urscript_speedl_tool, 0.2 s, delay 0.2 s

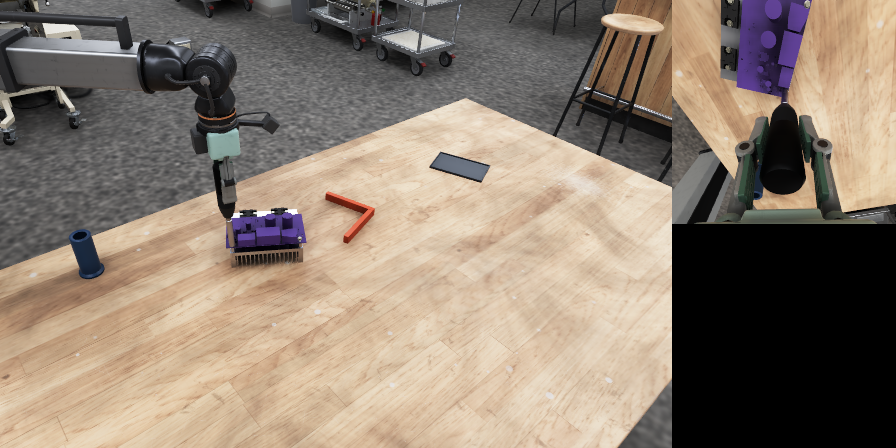R -183 533 790, 1 100 0, 42 0 -91, 33. Base. Camera 723, 3 61 79, 100 -4 0

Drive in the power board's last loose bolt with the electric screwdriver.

speedl(in_tool([0.005, 0.003, -0.116, 0.00, 0.00, 0.00]), a=5)
rq_move(214)
set_base([0.000, 0.000, 0.00])
